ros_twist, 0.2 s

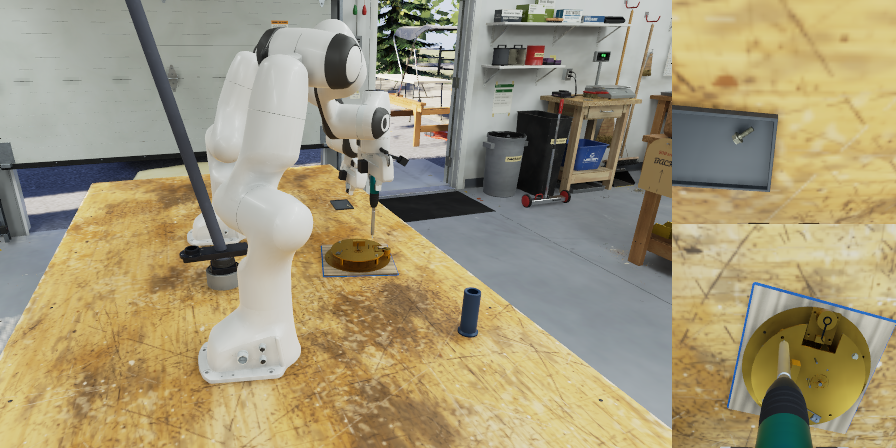R 484 56 234, 3 0 -100, 0 -100 0, 29. L 552 471 83, -17 -1 -99, 2 -100 1, 13. Camera -75 -1236 654, 29 88 -37, 95 -32 0

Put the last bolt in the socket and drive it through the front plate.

right_twist: {linear: {x: 0.000, y: 0.001, z: 0.000}, angular: {x: 0.00, y: 0.00, z: 0.00}}
right_gripper: {position: 0.001}
left_twist: {linear: {x: 0.031, y: 0.102, z: -0.074}, angular: {x: -0.03, y: -0.51, z: -0.53}}
left_gripper: {position: 0.013}
